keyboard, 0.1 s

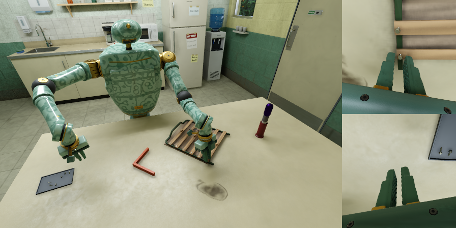R -459 607 553, -7 97 25, -82 9 -57, 9. L 162 653 570, 13 98 -14, 75 -1 66, 15. Base. Camera 692, -2 55 83, 100 3 0

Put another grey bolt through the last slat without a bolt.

-
